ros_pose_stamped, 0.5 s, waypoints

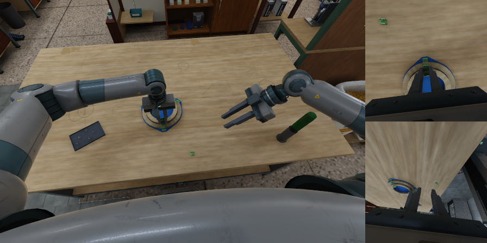R 420 -222 154, 0 65 -76, -100 0 0, 34. L 519 44 42, 0 0 -100, -5 100 0, 19. Camera 122 -9 699, 50 -6 -86, -11 -99 0
right_pose: {position: {x: 0.4203, y: -0.2216, z: 0.1539}, orientation: {x: -0.664, y: 0.664, z: 0.242, w: 0.245}}
right_gripper: {position: 0.0339}
left_pose: {position: {x: 0.5193, y: 0.0435, z: 0.0420}, orientation: {x: 0.026, y: -1.000, z: 0.000, w: 0.002}}
left_gripper: {position: 0.0189}

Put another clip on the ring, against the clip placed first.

right_pose: {position: {x: 0.4205, y: -0.2217, z: 0.1538}, orientation: {x: -0.664, y: 0.664, z: 0.241, w: 0.245}}
left_pose: {position: {x: 0.5198, y: 0.0434, z: 0.0400}, orientation: {x: 0.026, y: -1.000, z: 0.000, w: 0.002}}
left_gripper: {position: 0.0095}
